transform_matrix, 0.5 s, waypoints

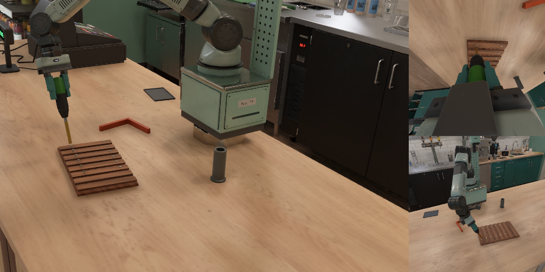R 519 -180 183, -3 35 -94, -100 -8 0, 36. Camera 1018 1282 736, -54 -73 -41, -82 57 6
matrix: 0.077 -0.997 -0.026 0.519 -0.934 -0.082 0.347 -0.180 -0.348 -0.002 -0.938 0.183; gripper: 0.036

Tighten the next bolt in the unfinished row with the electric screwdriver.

matrix: 0.082 -0.997 -0.003 0.521 -0.996 -0.082 0.027 -0.111 -0.027 0.001 -1.000 0.197; gripper: 0.027
